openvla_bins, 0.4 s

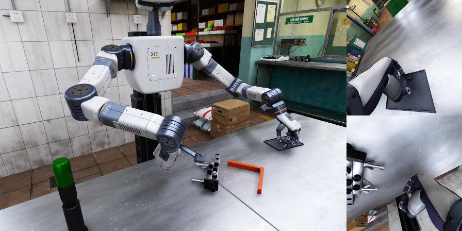R 11 147 760, 31 4 95, -54 83 14, 1, tips 18 35 106, 19 59 108, 7 43 74, -10 40 66, -21 39 60. L 518 127 941, 3 94 34, -62 -25 74, 6, tips 18 -31 106, 18 -63 108, 7 -43 74, -10 -40 66, -21 -39 60. Camera 474, -2 -94 -35

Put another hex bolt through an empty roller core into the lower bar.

128 128 128 128 128 128 2 128 128 128 128 128 128 128 128 128 128 128 128 128 128 128 123 134 134 128 110 121 17 128 128 128 128 128 128 128 128 128 128 128 128 128 128 128
